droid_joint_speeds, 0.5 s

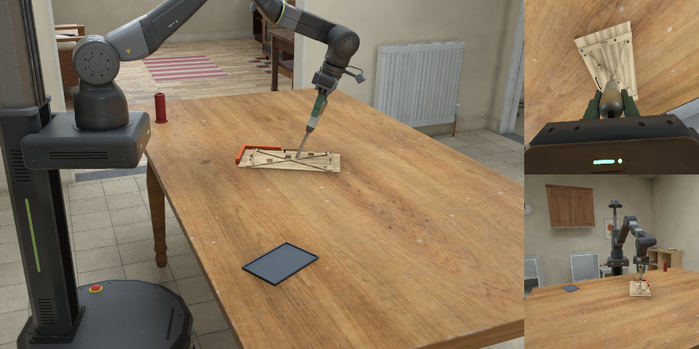R joints -16 68 44 7 86 34, 677 135 929, -30 4 -95, -34 -94 6, 34. Torso joints 537. Base. Camera 452 -1508 1420, 3 92 -39, 100 -3 0

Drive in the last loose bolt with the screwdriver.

[-0.07, -0.33, 0.57, -0.11, -0.50, 0.07, 0.99, 0.000, 0.000, 0.000, 0.000]
